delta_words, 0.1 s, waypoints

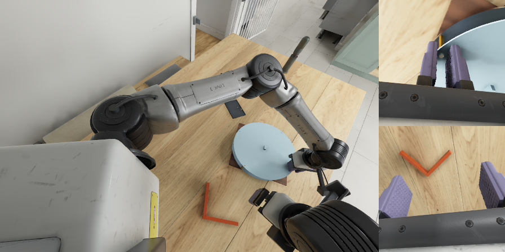R 199 394 -12, 12 98 12, 70 0 -71, 94. L 431 604 150, -1 100 0, -99 -1 17, 16. Base. Camera 667, 0 87 50, 100 0 0

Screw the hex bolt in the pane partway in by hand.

R up 1 tipaway 0 L right 0 ccw 26 B500500499
